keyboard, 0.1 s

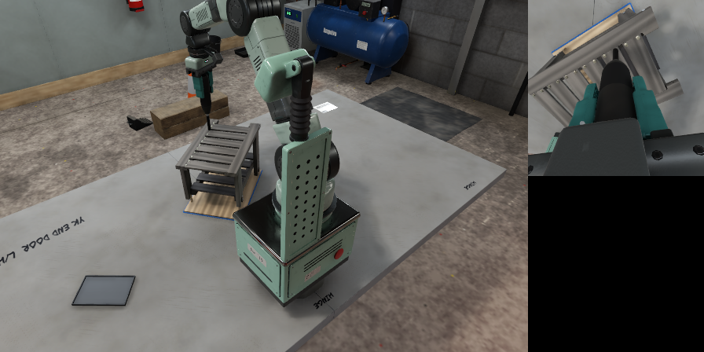R -209 525 1142, 0 100 -1, 53 0 85, 37. Camera 1644, -1 61 79, 100 2 0

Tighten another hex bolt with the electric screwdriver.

> x10
